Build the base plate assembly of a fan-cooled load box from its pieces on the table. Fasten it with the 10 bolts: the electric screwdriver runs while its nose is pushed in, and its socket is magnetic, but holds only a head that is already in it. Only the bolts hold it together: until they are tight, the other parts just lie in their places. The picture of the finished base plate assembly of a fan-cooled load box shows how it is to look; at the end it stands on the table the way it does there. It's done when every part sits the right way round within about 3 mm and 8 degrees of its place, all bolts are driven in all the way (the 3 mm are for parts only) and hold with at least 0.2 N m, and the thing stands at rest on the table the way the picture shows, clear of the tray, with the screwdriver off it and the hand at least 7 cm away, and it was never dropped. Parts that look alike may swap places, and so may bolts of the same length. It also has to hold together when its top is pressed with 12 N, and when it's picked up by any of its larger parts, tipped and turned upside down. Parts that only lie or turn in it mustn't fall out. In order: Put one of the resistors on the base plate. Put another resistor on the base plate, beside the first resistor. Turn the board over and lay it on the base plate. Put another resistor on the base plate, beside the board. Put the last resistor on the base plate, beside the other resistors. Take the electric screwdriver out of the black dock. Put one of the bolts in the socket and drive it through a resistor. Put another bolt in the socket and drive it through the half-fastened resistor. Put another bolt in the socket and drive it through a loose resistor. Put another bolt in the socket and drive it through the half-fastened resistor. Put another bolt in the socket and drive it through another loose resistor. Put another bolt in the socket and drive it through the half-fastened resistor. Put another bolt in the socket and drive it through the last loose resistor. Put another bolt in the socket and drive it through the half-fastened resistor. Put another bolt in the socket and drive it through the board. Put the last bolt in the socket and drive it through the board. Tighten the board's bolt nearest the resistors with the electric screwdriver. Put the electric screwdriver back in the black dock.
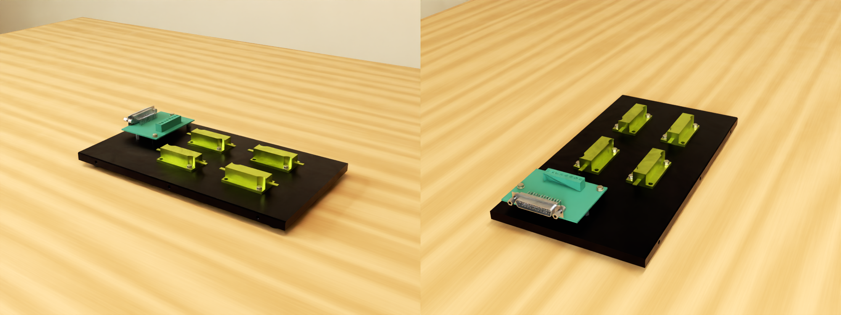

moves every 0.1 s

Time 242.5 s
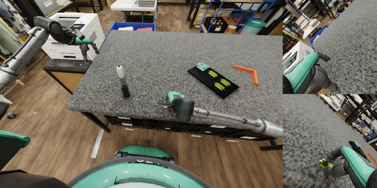C556 R535622316501600506519494598012t515534625i524561626m506562626r490540566l479539560e608564256 L427586377500600500470500405095t515509624i523399626m506397625r490460566l479461560e387558279

Rt500503499i499497499m500497499
Rt501508497i499495498m500496498r500500498l500500498
Rt501511496i499492498m500493497r500500497l501500497
Rt501512496
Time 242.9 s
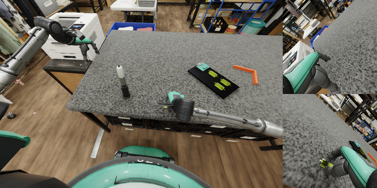C556 R535622316501600505519494598010t515535625i524560626m507561625r490540564l479539558e608564256 L427586377500600500470500405095t515509624i523399626m506397625r490460566l479461560e387558279

Rr500500497l501501497
Rr500500497
Rl500500498
Rr500500497l500500498
Rl500500498
Rr500501497l500501498
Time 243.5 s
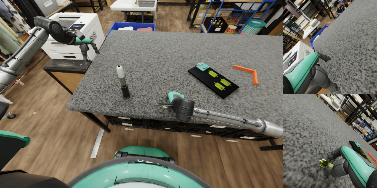C556 R535622316501600505519495598010t515535625i524560626m507561625r490540559l479540554e608564256 L427586377500600500470500405095t515509624i523399626m506397625r490460566l479461560e387558279

Rt502512496l500501498
Rr500501498l500501498
Rr500501498
Rl500501499
Rr500501499l500501499
Rr499501499
Rr499502499
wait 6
